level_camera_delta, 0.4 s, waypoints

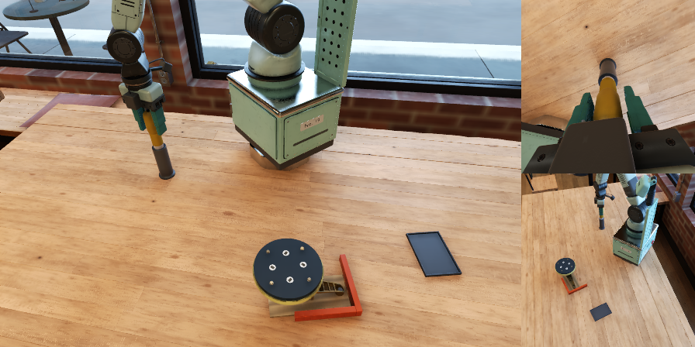R -304 496 745, 1 100 0, -91 1 42, 48. Camera 667, -3 67 74, 100 4 0

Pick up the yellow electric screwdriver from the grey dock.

R500501500500500500460
